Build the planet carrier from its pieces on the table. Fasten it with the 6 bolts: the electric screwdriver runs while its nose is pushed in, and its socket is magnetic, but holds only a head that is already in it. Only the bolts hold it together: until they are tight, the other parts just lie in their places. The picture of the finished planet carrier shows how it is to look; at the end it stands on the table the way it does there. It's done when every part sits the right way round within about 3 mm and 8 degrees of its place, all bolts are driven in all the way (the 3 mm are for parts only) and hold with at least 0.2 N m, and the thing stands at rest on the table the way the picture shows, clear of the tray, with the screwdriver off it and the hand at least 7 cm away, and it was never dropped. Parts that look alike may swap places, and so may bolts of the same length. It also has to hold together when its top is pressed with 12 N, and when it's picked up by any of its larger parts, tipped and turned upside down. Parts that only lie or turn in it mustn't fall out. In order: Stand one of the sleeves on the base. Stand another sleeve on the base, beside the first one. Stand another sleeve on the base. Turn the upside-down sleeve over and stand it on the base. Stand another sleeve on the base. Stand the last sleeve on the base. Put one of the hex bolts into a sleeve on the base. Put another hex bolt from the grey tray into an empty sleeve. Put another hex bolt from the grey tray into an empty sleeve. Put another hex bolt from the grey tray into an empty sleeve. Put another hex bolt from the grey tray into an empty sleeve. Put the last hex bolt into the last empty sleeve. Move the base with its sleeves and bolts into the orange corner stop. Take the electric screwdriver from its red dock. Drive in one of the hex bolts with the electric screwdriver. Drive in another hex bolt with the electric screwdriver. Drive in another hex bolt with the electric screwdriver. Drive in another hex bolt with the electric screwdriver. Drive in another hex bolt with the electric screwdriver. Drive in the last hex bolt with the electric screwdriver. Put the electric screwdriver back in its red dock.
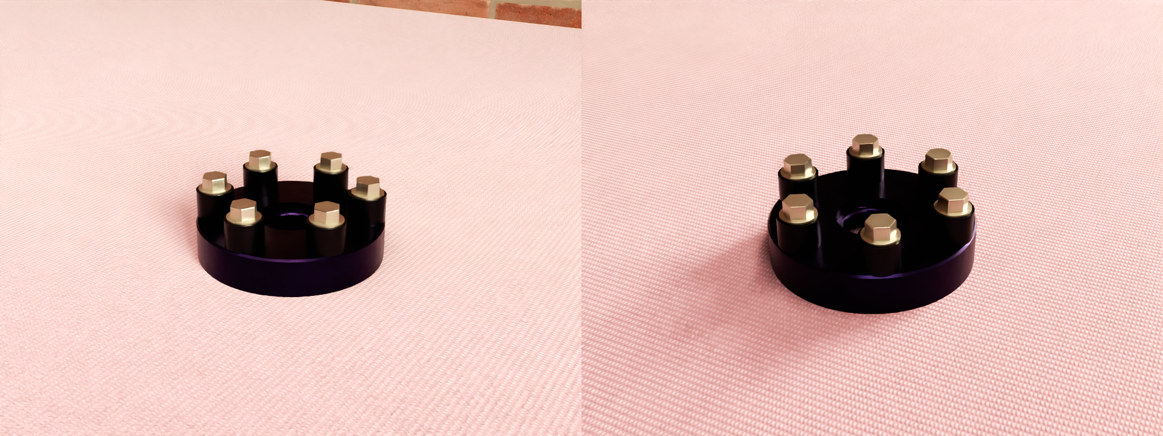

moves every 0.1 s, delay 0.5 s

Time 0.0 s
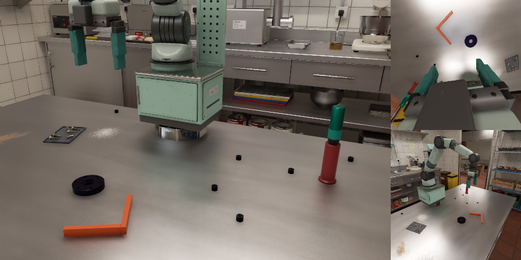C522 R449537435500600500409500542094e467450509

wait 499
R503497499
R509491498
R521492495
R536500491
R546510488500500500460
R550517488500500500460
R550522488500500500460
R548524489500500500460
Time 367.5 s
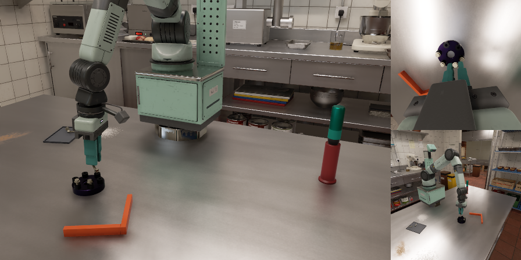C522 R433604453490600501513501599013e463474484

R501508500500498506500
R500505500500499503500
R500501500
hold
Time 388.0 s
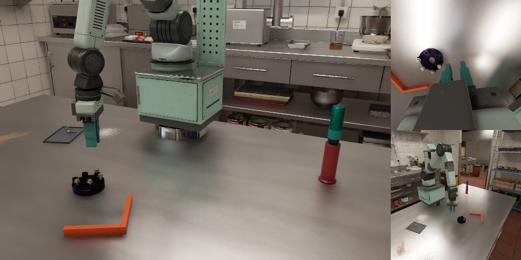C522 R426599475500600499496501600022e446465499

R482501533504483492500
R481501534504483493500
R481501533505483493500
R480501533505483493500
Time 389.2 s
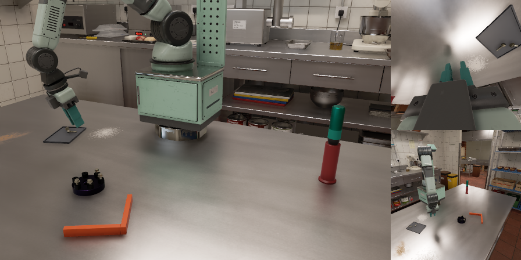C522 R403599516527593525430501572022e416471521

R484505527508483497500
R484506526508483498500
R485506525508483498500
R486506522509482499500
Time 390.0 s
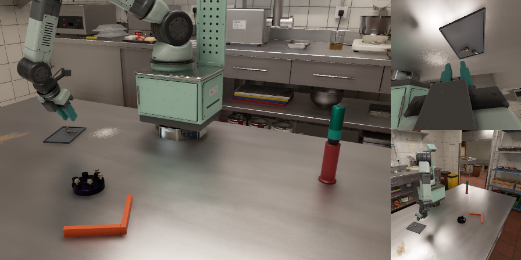C522 R388603540517582555404501529022e410480520

R492509512509483501500
R494510510509482502500
R494510508508482503500
R496508505507484503500e518524469
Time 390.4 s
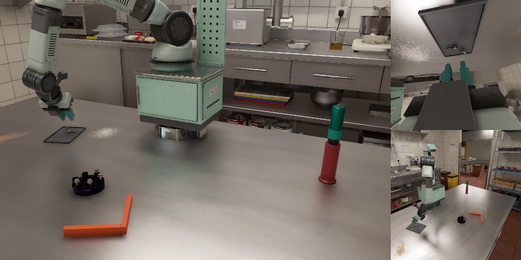C522 R383606549503574567400501504022e410486513

R497508503507485502500
R499506501505489502500
hold
hold
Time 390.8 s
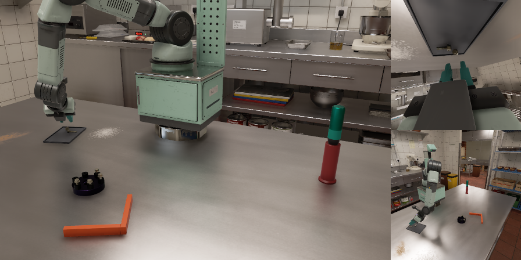C522 R379610555484565574402500479022e414494502

hold
hold
hold
hold
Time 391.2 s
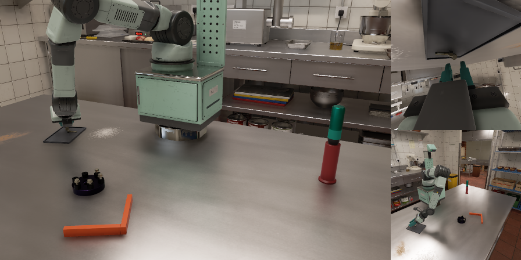C522 R377613556467557575409500459022e421504491

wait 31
R500501500500503500500
R501503500500508500500
R501504500500509500500
R500504500500506500500
R500504500500503500500
R500505500
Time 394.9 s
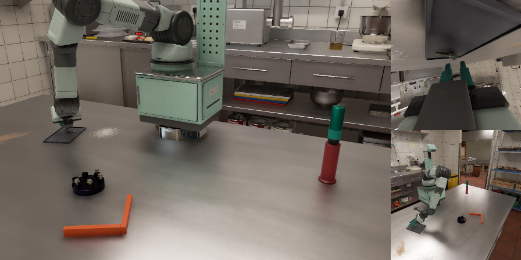C522 R377613556466557575409500459022e422505490

R500505500
R500505500
R500505500
R500504500
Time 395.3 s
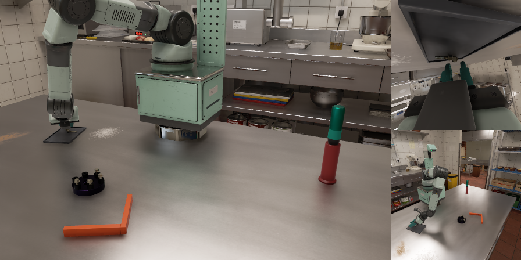C522 R378614556474557578405500468022e417504494

R500503500
R500502500
R500502500
R500502500
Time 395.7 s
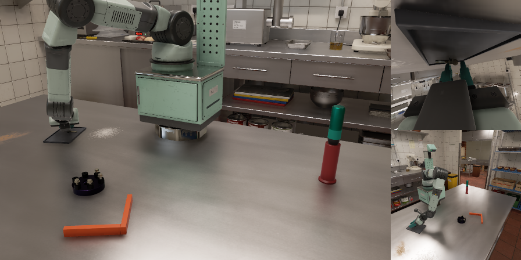C522 R378616556474557578405500469022e416506494

hold
R500502500
R500502500500500500478
R500500500
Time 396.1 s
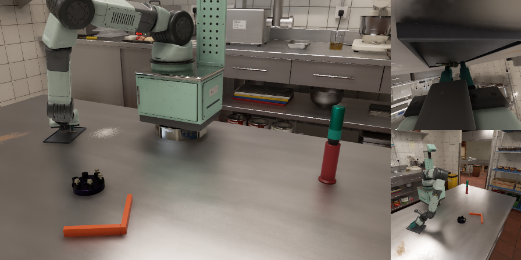C522 R378618556474557578405500469022e416508494

hold
hold
hold
hold
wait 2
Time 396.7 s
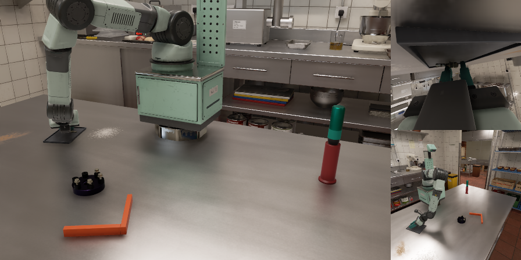C522 R378618556474557578405500469022e416508494

hold
hold
hold
hold
hold
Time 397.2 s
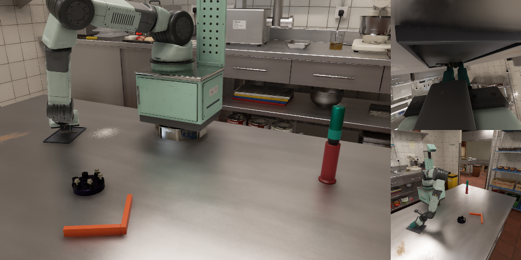C522 R378618556474557578405500469013e416508494

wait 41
R500494500499499499500
R501486499497498499500
R502481495492495497500
R505479490488492495500
R509479482486491494500
R513481473486490493500
R515483465486490493500
R517484459486490492500
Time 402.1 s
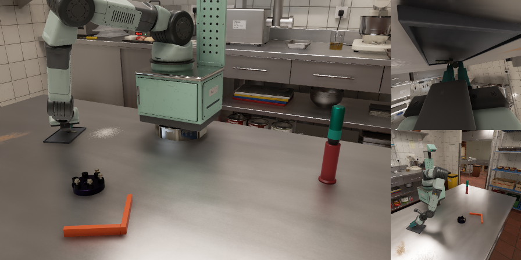C522 R378615556474559577405500467013e417505494

R519486454487491491500
R521487450487491491500
R521490448488491491500
R522492447488491491500
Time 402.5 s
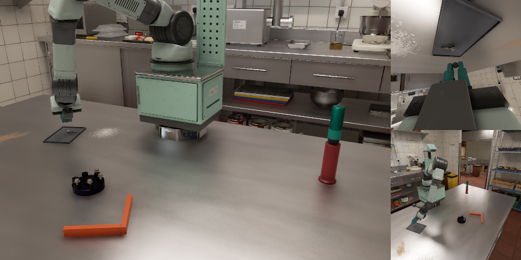C522 R381607549470574560410500456013e423487497

R521494448489492491500
R522494446489491490500
R521496448490492490500
R521498447490492490500
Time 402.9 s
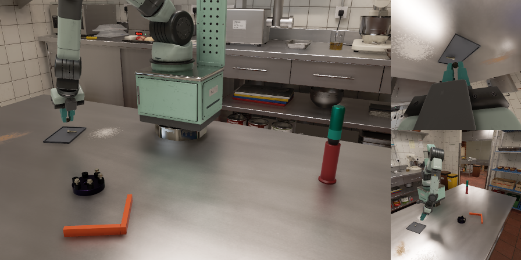C522 R389601530473587541418501443013e428471505

R521500447491492489500
R521500447491491488500
R521502446490491488500
R519504447490491488500
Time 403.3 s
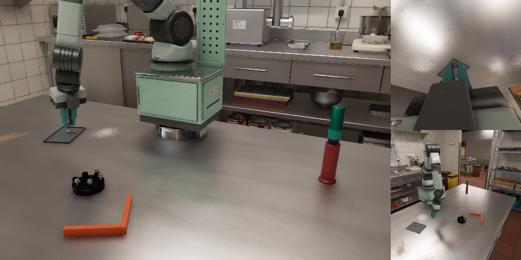C522 R398597508481595523426501433013e428464513

R518506449490491486500
R517507452491491485500
R514509459491490485500
R512511465492490486500
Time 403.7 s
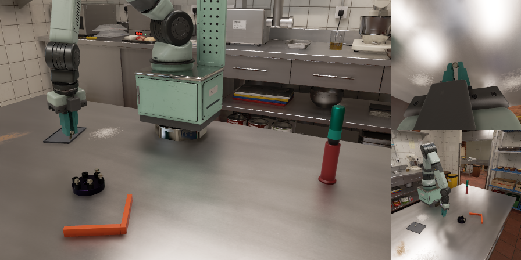C522 R407597485494599509435503424013e423467517

R508513474492491486500
R505514482493491486500
R502514490495493488500
R501513496497496493500
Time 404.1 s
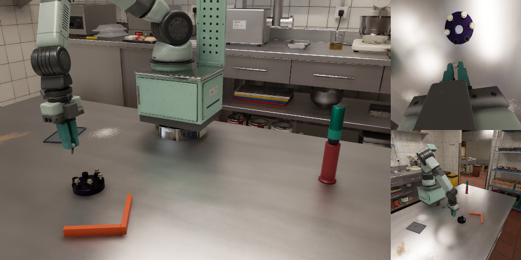C522 R415599464513599496446503416013e412477519

R500509500498498497500
hold
R499501500
hold
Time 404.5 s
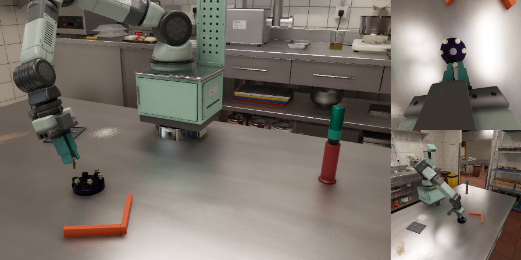C522 R419604453534593488460503409013e401495521

hold
hold
hold
hold
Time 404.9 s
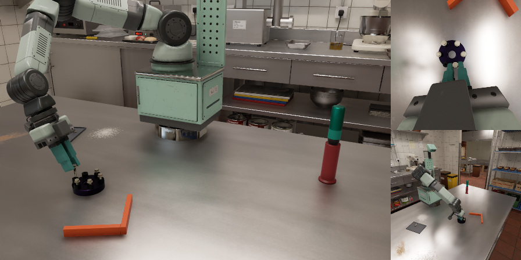C522 R419607452541590487464503407013e398503523

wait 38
R500501500
R499503500
R498504500
R499503500
R500502500
R501502500
hold
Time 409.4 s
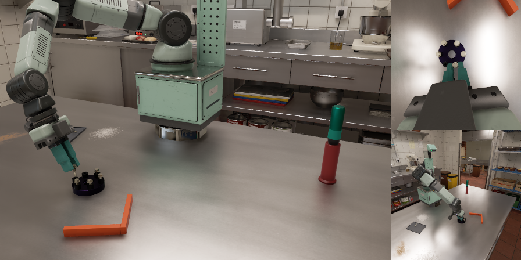C522 R419607452541590487464503407013e398503523

R500501500
R500501500
R500502500
hold
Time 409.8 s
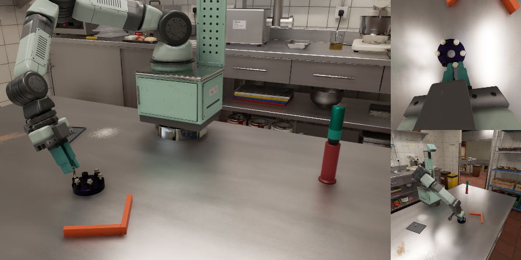C522 R419609451541590487464503407013e398504522

R500501500
R500501500
R500502501
R500503500
